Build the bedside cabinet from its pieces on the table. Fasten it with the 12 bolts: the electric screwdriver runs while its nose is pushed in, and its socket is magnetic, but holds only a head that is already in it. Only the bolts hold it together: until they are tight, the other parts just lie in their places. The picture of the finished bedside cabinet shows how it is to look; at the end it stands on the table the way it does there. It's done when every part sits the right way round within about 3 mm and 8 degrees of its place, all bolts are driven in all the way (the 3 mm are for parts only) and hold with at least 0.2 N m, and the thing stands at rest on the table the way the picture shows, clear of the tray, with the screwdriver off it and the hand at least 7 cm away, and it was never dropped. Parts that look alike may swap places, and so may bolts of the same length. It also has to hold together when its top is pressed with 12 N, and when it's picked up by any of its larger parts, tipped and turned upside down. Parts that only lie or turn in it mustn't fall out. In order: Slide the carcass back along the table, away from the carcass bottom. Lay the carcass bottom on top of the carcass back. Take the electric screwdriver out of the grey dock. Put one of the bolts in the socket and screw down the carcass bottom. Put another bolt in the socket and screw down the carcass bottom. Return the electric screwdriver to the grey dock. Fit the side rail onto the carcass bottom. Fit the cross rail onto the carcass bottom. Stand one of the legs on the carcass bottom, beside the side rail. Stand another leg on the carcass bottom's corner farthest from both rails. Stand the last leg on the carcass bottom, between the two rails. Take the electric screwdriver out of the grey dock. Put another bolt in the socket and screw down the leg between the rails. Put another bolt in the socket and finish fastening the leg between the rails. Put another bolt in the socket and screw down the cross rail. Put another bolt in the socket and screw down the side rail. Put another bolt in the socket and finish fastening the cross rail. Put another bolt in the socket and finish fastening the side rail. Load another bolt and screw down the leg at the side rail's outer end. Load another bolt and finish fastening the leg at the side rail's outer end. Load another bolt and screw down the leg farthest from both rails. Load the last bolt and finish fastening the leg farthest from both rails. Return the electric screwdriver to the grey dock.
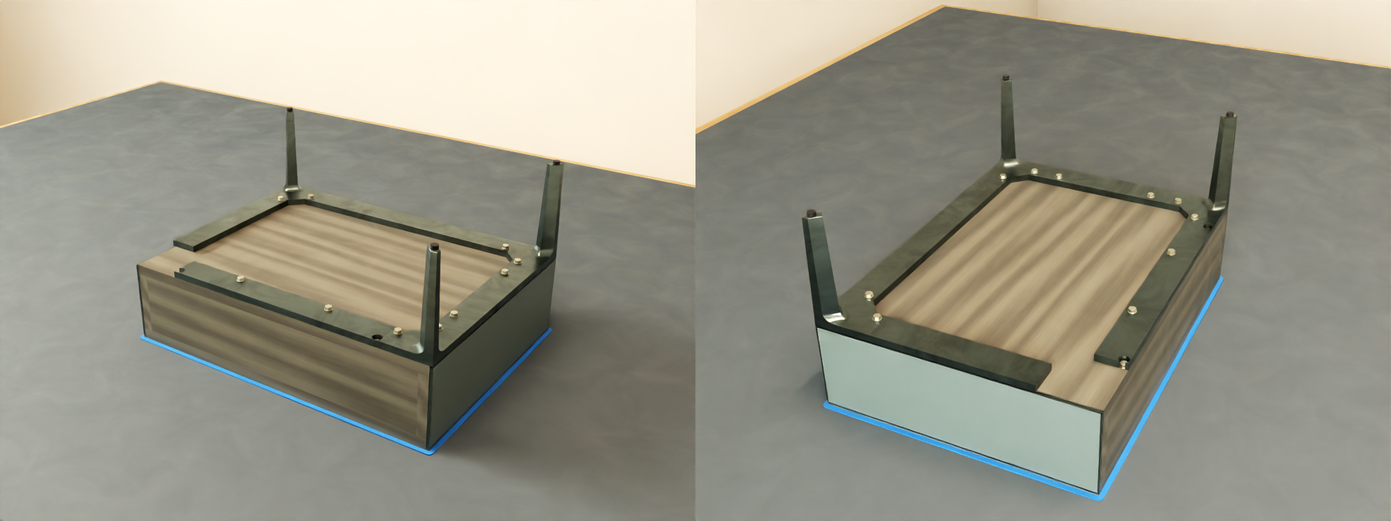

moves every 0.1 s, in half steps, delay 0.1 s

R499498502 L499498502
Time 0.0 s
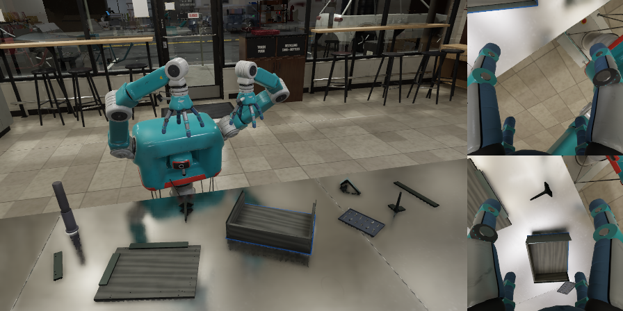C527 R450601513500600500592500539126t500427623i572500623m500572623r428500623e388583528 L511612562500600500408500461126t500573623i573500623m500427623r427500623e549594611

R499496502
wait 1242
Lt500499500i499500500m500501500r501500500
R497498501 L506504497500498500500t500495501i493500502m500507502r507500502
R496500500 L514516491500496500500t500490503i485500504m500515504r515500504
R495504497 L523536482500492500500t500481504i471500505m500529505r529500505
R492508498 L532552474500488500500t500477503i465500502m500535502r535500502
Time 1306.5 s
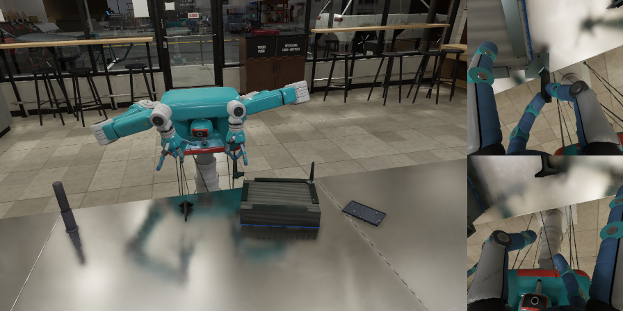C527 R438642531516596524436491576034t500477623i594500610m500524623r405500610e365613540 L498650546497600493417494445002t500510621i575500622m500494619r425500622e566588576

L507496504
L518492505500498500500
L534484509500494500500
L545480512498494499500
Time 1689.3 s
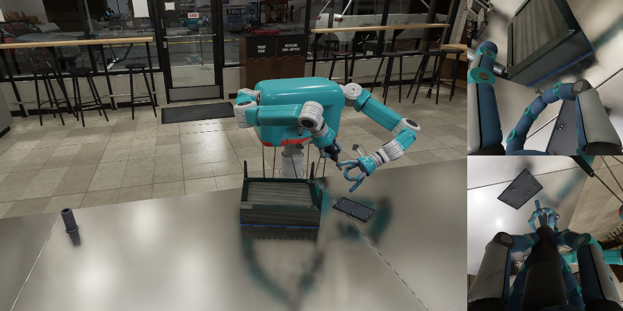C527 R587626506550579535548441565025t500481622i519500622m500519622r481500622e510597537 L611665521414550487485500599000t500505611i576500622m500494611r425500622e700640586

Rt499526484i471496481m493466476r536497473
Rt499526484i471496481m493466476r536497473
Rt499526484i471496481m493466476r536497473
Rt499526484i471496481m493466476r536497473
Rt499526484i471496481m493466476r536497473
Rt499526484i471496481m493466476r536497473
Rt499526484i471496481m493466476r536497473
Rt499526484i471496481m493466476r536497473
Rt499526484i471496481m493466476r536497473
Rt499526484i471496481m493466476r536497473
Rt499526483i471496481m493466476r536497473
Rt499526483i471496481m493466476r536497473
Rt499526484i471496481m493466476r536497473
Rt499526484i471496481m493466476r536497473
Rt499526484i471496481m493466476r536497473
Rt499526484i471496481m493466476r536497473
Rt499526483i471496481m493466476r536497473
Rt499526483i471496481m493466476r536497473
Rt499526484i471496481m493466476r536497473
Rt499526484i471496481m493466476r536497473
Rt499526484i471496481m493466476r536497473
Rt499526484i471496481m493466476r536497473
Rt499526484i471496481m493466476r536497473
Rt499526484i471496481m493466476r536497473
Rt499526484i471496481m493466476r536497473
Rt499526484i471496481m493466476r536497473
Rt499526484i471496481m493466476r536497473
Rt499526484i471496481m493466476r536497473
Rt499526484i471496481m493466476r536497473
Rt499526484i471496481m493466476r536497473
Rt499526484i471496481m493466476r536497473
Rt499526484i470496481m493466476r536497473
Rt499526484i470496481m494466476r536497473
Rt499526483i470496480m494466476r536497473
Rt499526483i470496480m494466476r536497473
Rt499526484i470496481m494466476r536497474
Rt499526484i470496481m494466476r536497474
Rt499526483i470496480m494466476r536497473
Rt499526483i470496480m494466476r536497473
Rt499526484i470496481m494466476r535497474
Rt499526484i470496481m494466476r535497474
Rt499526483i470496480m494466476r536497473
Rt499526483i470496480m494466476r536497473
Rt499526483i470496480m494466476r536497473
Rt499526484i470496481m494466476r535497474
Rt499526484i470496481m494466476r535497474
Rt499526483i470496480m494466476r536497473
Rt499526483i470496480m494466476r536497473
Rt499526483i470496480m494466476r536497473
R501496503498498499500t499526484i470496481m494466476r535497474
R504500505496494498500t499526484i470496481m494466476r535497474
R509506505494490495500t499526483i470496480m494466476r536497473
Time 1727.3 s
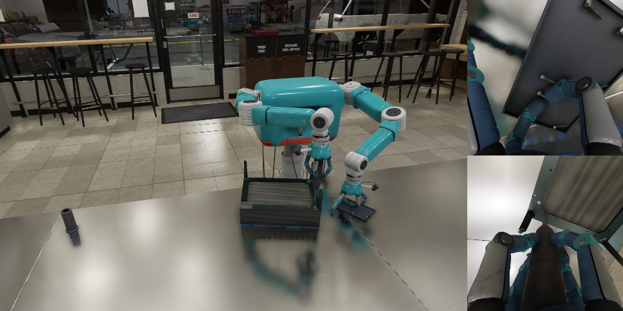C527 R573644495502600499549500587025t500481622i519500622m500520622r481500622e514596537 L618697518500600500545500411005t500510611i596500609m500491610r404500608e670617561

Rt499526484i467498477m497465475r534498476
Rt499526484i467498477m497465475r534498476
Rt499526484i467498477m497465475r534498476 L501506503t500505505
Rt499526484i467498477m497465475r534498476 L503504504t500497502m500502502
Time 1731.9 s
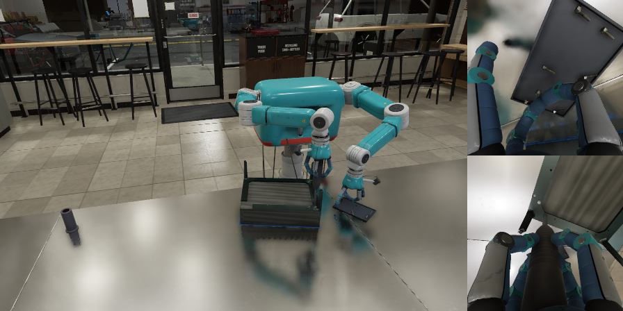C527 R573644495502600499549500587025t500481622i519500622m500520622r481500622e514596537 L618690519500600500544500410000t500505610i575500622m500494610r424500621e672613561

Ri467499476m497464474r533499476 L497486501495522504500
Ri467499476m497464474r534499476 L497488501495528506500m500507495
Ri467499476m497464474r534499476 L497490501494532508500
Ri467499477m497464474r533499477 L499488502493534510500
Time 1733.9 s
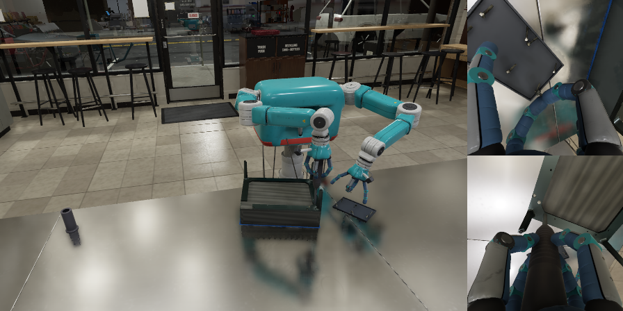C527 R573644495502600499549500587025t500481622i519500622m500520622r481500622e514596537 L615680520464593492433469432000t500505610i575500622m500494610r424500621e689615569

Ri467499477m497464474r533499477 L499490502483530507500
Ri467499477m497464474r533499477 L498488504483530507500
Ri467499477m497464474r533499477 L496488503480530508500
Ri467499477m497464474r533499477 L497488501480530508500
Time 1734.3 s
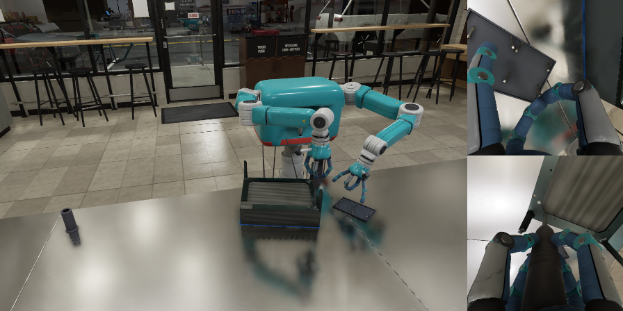C527 R573644495502600499549500587025t500481622i519500622m500520622r481500622e514596537 L615678520457589489422457455000t500505610i575500622m500494610r424500621e692616572

Ri467499477m497464474r533499477 L497488501483530507500
Ri467499477m497464474r533499477 L497490501483530507500
Ri467499477m497464474r533499477 L496490500481530506500
Ri467499477m497464474r533499477 L497490501481528506500
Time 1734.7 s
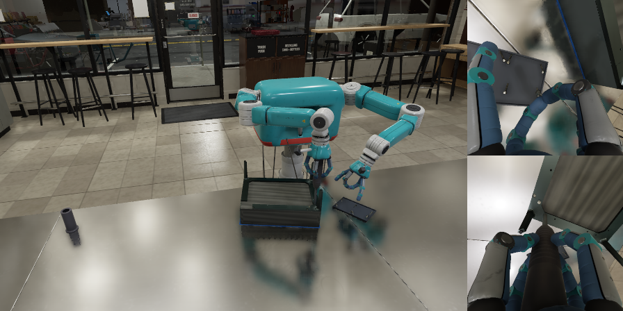C527 R573644495502600499549500587025t500481622i519500622m500520622r481500622e514596537 L614676520450585487417448480000t500505610i575500622m500494610r424500621e695619574

Ri467499477m497464474r533499477 L497488501483530507500
Ri467499477m497464474r533499477 L497488501483530507500
Ri467499477m497464474r533499477 L498490499483530507500
Ri467499477m497464474r533499477 L498490499480530508500
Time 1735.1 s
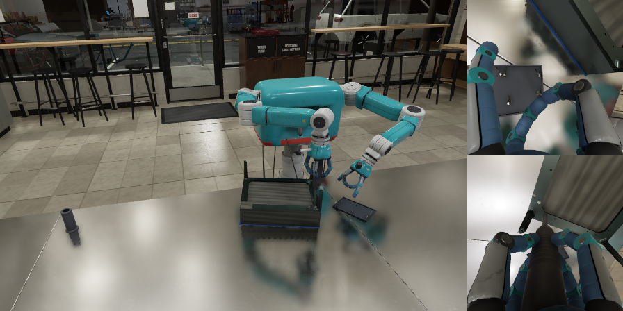C527 R573644495502600499549500587025t500481622i519500622m500520622r481500622e514596537 L614675521444582488418444503000t500505610i575500622m500494610r424500621e696620575

Ri467499477m497464474r533499477 L499490502480528508500
Ri467499477m497464474r533499477 L499490502479528505500
Ri467499477m497464474r533499477 L497490501478526504500
Ri467499477m497464474r533499477 L497490501477524506500
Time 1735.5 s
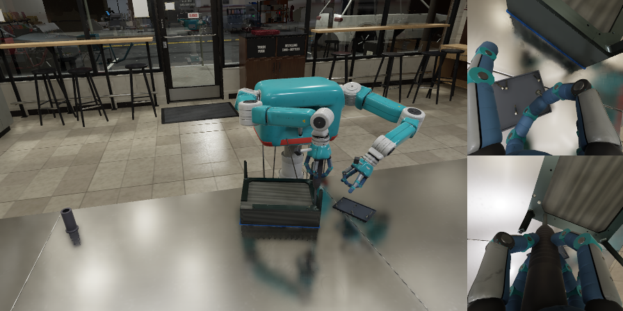C527 R573644495502600499549500587025t500481622i519500622m500520622r481500622e514596537 L613673521437577488424443530000t500505610i575500622m500494610r424500621e697623577

Ri467499477m497464474r533499477 L499490502474524507500t500496498
Ri467499477m498464474r533499477 L499490502472524506500
Ri467499477m498464474r533499477 L496490503473522504500
Ri467499477m498464474r533499477 L497488501475522505500
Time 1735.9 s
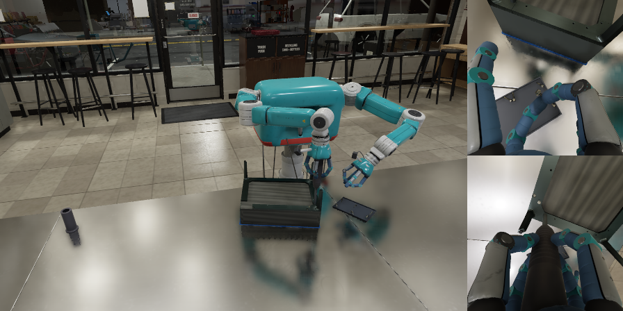C527 R573644495502600499549500587025t500481622i519500622m500520622r481500622e514596537 L613671521431571485435449557000t500504611i575500622m500494611r424500621e700627580

Ri467499477m498464474r533499477 L498488499472522506500
Rm498464474r533499477 L498488499472522506500
Rm498464474r533499477 L497490501472522506500
Rm498464474r533499477 L496490503474522507500
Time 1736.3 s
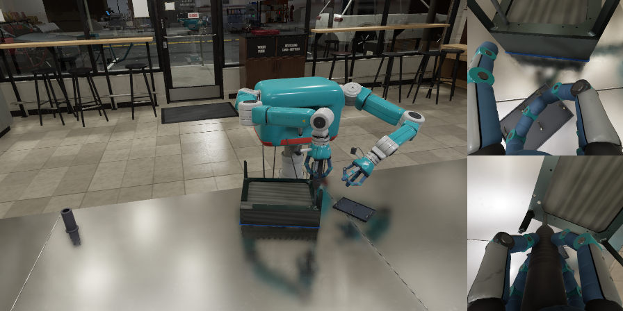C527 R573644495502600499549500587025t500481622i519500622m500520622r481500622e514596537 L612669521426565483448461576000t500504611i575500622m500494611r424500621e701630582

Rm498464474r533499477 L496490503474522507500
Rm498464474r533499477 L497490501472522506500
Rm498464474r533499477 L497490501472522506500e502512505
Rm498464474r533499477 L499490502473522504500
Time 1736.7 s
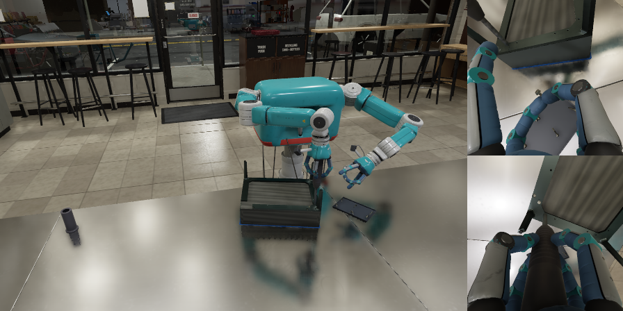C527 R573644495502600499549500587025t500481622i519500622m500520622r481500622e514596537 L611667521421559483462475589000t500504611i575500622m500494611r424500621e701634584

Rm498464474r533499477 L499488502473522504500
Rm498464474r533499477 L497490501475522505500
Rm498464474r533499477 L497492501475520505500
Rm498464474 L497492501480516503500
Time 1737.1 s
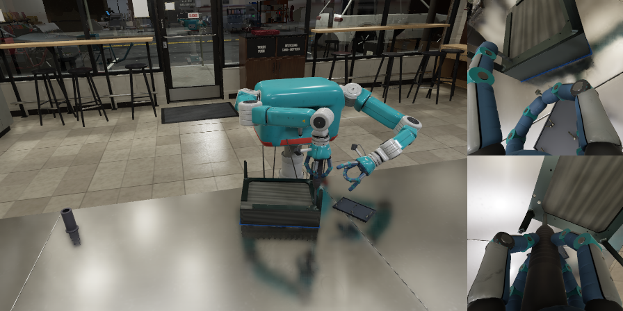C527 R573644495502600499549500587025t500481622i519500622m500520622r481500622e514597537 L611665521416552485480495598000t500504611i575500622m500494611r424500621e701638585

Rm498464474 L499494502487510502500
Rm498464474
Rm498464474 L500496500497502501500
Rm498464474 L498496499
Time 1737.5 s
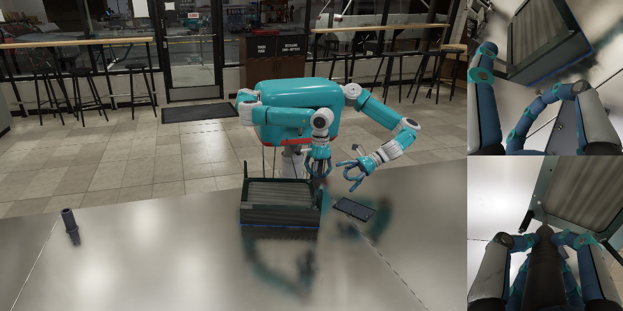C527 R573644495502600499549500587025t500481622i519500622m500520622r481500622e514597537 L611665522414550486485501599000t500504611i575500622m500494611r424500621e700639586

Rm498464474
Rm498464474
Rm498464474
Rm498464474
Rm498464474
Rm498464474
Rm498464474
Rm498464474
Rm498464474
Rm498464474 L500498500
Rm498464474
Rm498464474
Rm498464474
Rm498464474
Rm498464474
R497510501m498464474
R497500501m498464474
R499484502m498464474
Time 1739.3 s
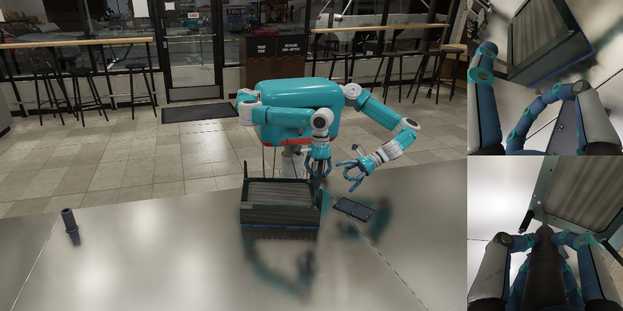C527 R573644495502600500549500587025t500481622i519500622m500520622r481500622e514596537 L611665521414550486485501599000t500504611i575500622m500494611r424500621e700639586

R499456502m498464474
R499428502m498464473
R500408504m498464473
R500410504m498464473e517450511
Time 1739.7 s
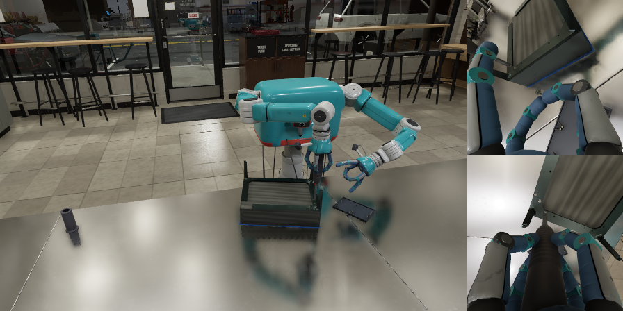C527 R573633495501600500549499587025t500481622i519500622m500520622r481500622e516590538 L611665521414550487485501599000t500504611i575500622m500494611r424500621e700639586

R501416503502500496500m498464473
R504432505505502494500m498464473
R511466510512506486500m498464473
R517494515517508480500m498464473
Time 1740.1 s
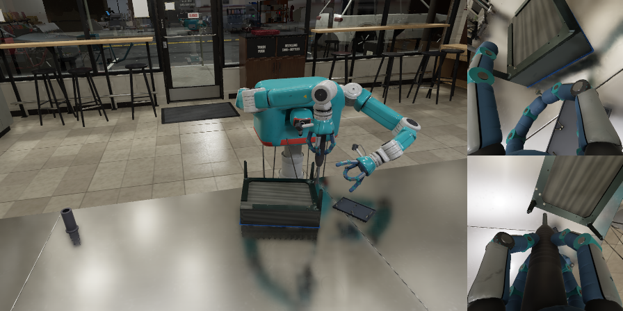C527 R574619495504600502549496587025t500481622i519500622m500520622r481500622e518584540 L611665521414550487485501599000t500504611i575500622m500494611r424500621e700639586

R519510516521508477500m498464473
R522510518519508476500m498464473
R523512521519508476500m498464473
R521512520522508475500m498464473
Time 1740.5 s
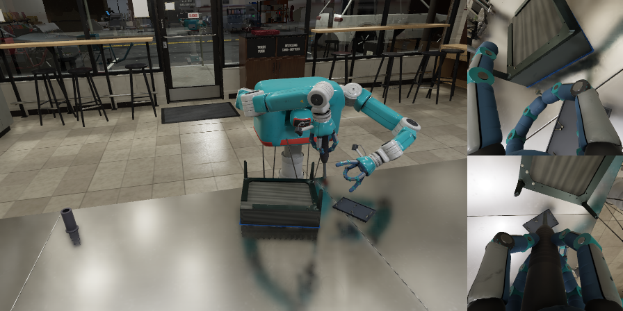C527 R579620499523596517552473581025t500481622i519500622m500520622r481500622e516590538 L611665521414550487485501599000t500504611i575500622m500494611r424500621e700639586

R520514517522508475500m498464473
R522514518520508474500m498464473
R521514516519508476500m498464473
R516512513515506481500m498464473e486526497
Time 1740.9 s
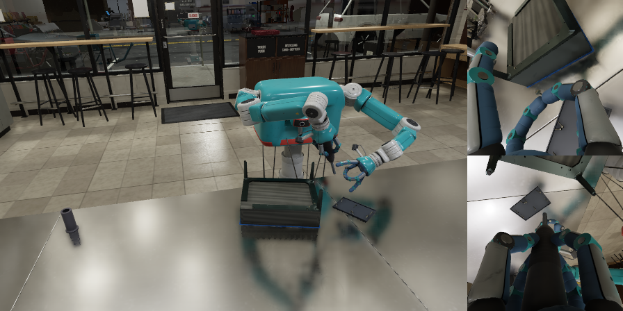C527 R585624503542586530549451572025t500481622i519500622m500520622r481500622e513598537 L611665521414550487485501599000t500504611i575500622m500494611r424500621e700639586

R511506510509504487500m498464473
R507500508506502492500m498464473
Rm498464473
R501496503m498464473
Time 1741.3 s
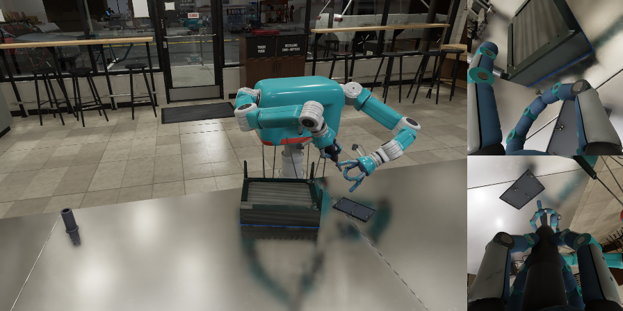C527 R587626505550579535547442566025t500481622i519500622m500520622r481500622e511601537 L611665521414550487485501599000t500504611i575500622m500494611r424500621e700638586

Rm498464473
Rm498464473
Rm498464473
Rm498464473
Rm498464473
Rm498464473
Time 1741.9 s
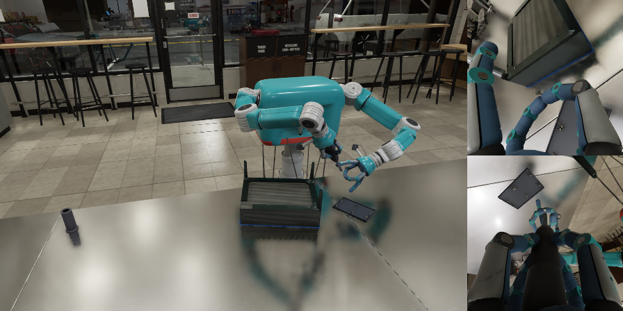C527 R587626505550579535547442566025t500481622i519500622m500520622r481500622e511601537 L611665521414550487485501599000t500504611i575500622m500494611r424500621e700638586

Rm498464473
Rm498464473
Rm498464473
Rm498464473
Rm498464473
Rm498464473
Rm498464473
Rm498464473
Rm498464473
Rm498464473
Rm499464473
Rm499464473
Rm499464473
Rm499464473
Rm499464473
Rm499464473
Rm499464473
Rm499464473
Rm499464473
Rm499464473
Rm499464473
Rm499464473
Rm499464473
Rm499464473
Rm499464473
Rm499464473
Rm499464473
Rm499464473
Rm499464473
Rm499464473
Rm499464473
Rm499464473
Rm499464473
Ri467501477m499464473
Ri467501477m499464473
Ri467501477m499464473r533501477
Ri467501477m499464473r533501477
Ri467501477m499464473r533501477
Ri467501477m499464473r533501477
Ri467501477m499464473r533501477
Ri467501477m499464473r533501477
Ri467501477m499464473r533501477
Ri467501477m499464473r533501477
Ri467501477m499464473r533501477
Ri467501477m499464473r533501477
Ri467501477m499464473r533501477
Ri467501477m499464473r533501477
Ri467501477m499464473r533501477
Rt500526484i467501477m499464473r533501477
Ri467501477m499464473r533501477
Ri467501477m499464473r533501477
Ri467501477m499464473r533501477
Ri467501477m499464473r533501477
Ri467501477m499464473r533501477
Ri467501477m499464473r533501477
Ri467501477m499464473r533501477
Ri467501477m499464473r533501477
Ri467501477m499464473r533501477
Ri467501477m499464473r533501477
R501496503498498499500i467501477m499464473r533501477
R501498503497496496500i467501477m499464473r533501477
R502500505494490495500i467501477m499464473r533501477
R503502506490484493500i467501477m499464473r533501477
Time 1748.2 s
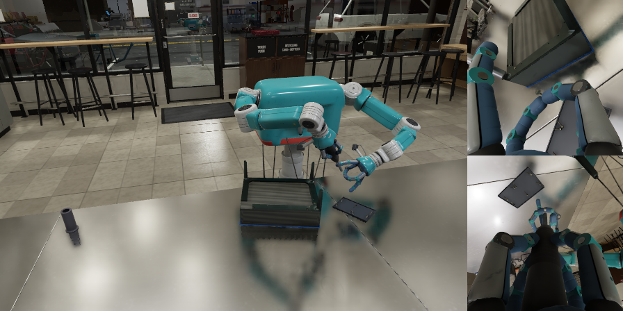C527 R587627505550579535543442570025t500481622i519500622m500520622r481500622e511602537 L611665521414550487485501599000t500504611i575500622m500494611r424500621e700638586

R507504508489480492500i467501477m499464473r533501477
R507508508487478491500i467501477m499464473r533501477
R508506506487478491500i467501477m499464473r533501477
R506502505489482492500i467501477m499464473r533501477
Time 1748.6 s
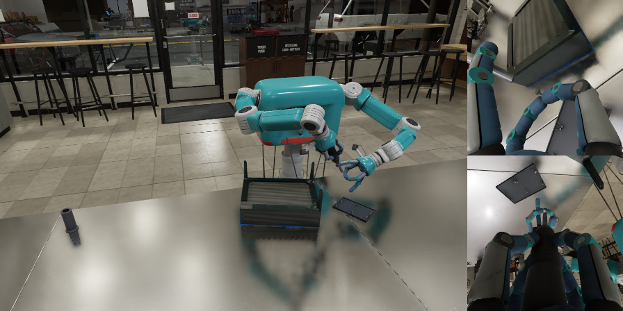C527 R589629506550579536529446579025t500481622i519500622m500520622r481500622e512603537 L611665521414550487485501599000t500504611i575500622m500494611r424500621e700638586

R506500505492486494500i467501477m499464473r533501477
R503500506493490496500i467501477m499464473r533501477
R501498503496496498500i467501477m499464473r533501477
Ri467501477r533501477
